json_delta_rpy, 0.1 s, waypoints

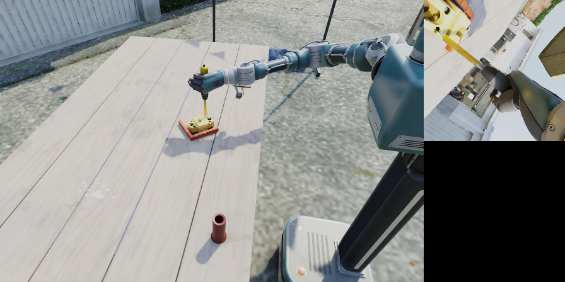R 703 -257 959, 94 -35 -7, 34 93 -12, 0, tips 11 46 121, 17 52 124, 6 39 72, -10 40 71, -22 38 68. Base. Camera 422 677 1538, 15 -71 -69, -98 -20 -1

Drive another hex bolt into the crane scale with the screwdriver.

{"arm": {"position": {"x": -1.6, "y": 0.9, "z": -5.3}, "rotation": {"roll": -0.5, "pitch": 0.3, "yaw": 0.7}, "thumb": {"thumb_x": 7.6, "thumb_y": 26.5, "thumb_z": -14.7}, "index": {"index_x": 6.0, "index_y": -27.4, "index_z": -16.4}, "middle": {"middle_x": -0.1, "middle_y": 0.8, "middle_z": -2.6}, "ring": {"ring_x": -0.4, "ring_y": 0.4, "ring_z": -4.0}, "little": {"little_x": 1.6, "little_y": 1.3, "little_z": -8.7}}, "base": {"forward": 0.1, "left": 0.0, "turn_left": 0.0}}
